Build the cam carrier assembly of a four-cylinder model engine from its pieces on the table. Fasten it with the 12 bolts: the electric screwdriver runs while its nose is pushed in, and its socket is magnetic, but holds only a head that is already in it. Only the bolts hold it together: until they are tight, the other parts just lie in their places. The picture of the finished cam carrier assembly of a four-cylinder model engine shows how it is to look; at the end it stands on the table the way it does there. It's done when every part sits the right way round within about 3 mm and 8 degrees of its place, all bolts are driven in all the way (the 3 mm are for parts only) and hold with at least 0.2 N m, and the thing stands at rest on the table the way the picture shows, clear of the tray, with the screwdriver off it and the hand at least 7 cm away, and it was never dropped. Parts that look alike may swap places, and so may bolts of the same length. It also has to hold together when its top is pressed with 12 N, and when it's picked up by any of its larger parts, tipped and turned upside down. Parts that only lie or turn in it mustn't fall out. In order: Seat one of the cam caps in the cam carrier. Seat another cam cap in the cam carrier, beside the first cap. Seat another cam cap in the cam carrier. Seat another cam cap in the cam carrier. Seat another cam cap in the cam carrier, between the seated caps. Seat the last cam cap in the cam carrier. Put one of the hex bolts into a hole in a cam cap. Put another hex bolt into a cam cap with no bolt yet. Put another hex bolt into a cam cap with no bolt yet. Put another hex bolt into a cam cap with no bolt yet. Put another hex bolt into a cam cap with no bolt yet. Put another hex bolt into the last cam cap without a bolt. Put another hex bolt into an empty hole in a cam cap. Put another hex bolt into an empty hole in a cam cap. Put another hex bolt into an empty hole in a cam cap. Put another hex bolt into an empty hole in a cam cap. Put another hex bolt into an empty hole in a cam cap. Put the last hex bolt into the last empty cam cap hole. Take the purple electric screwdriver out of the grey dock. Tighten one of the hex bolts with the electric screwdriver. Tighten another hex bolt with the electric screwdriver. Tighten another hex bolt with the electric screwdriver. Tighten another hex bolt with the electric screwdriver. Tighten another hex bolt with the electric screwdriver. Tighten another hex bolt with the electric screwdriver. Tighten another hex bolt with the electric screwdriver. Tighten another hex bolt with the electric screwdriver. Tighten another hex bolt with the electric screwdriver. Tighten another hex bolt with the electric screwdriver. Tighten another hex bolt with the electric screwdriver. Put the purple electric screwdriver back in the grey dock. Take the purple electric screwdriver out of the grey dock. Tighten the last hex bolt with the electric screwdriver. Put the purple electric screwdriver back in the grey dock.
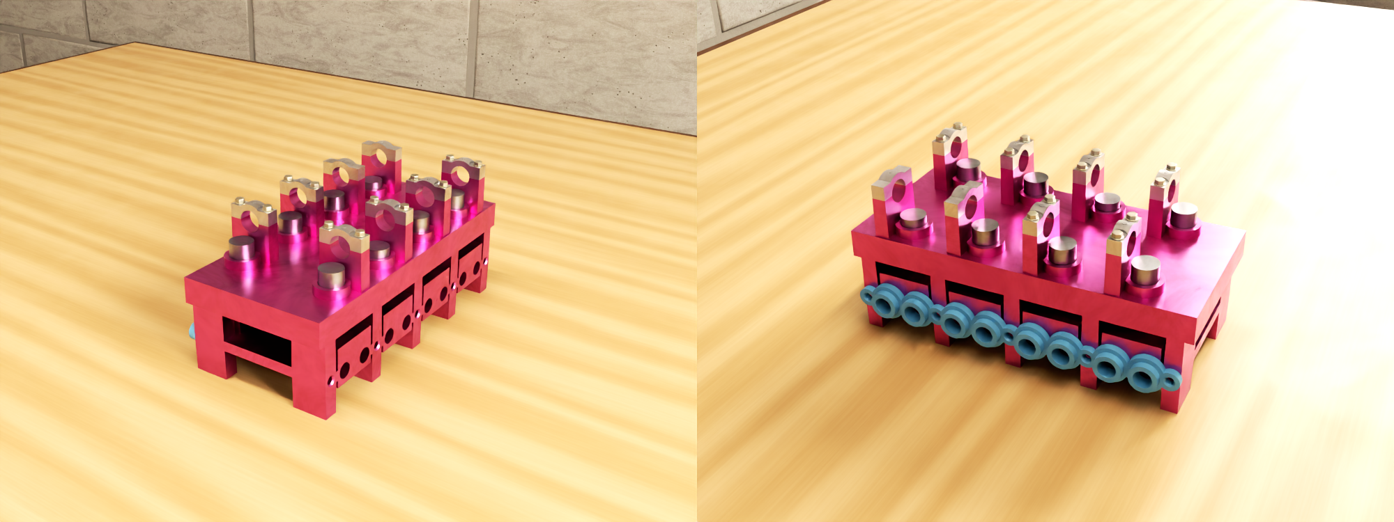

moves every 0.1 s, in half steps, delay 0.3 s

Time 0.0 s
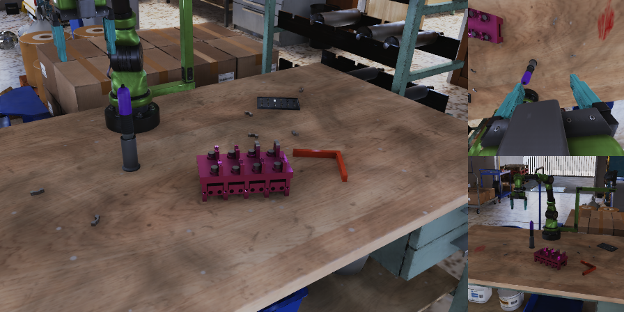C529 R422573491500600500416500446094e423524569

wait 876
R498494499
R496486499502500501500
R487494497506502505500
R478510496511504509500
R471528492517504511500
R465546490520502513460
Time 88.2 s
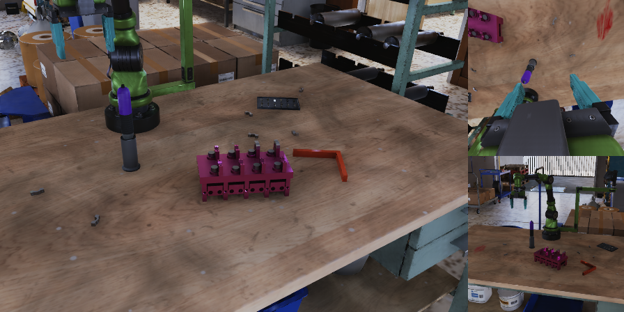C529 R421572491499600502416500447094e423525567

R457562490522502514460
R453576489522502514460
R450582489522502514460
R450586489520502516463
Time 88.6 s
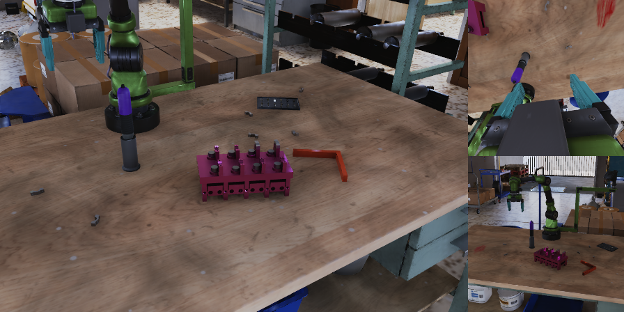C529 R412583489489598518414500449085e423527557

R451588487522500514500
R453588489522500514500
R456586488520500513500
R456586488519498512500
